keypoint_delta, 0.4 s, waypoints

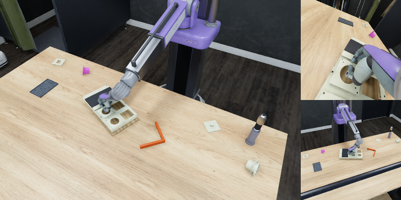R -252 981 898, -21 96 -18, -62 1 78, 0, tips 17 37 104, 19 59 104, 7 33 72, -8 29 66, -17 31 59. Base. Camera 1021, 1 71 71, 100 -1 0

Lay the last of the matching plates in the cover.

R503503499493499499494499500t500503498i501496498m500500500r500499498l501500501
